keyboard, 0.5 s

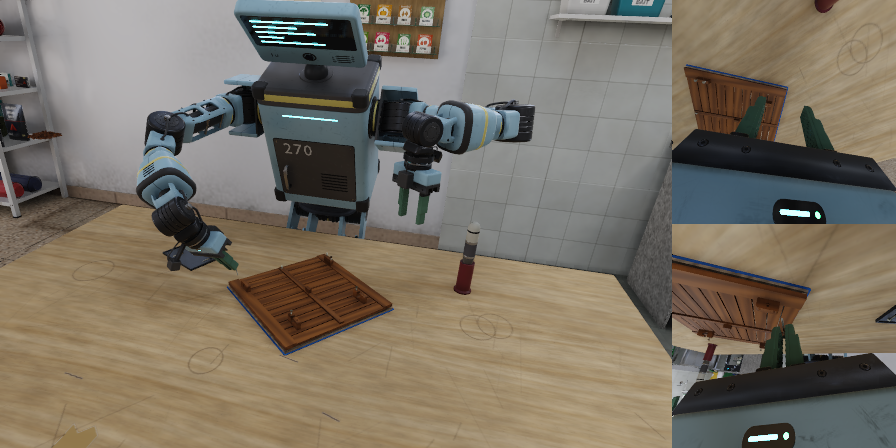R -245 562 968, 49 79 37, -81 25 53, 6. L 201 402 965, 0 100 -1, 58 0 -82, 50. Base. Camera 646, 2 41 91, 100 -4 0

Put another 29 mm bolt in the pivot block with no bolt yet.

R> d23 r5 s19 i7 e16 j8 x6
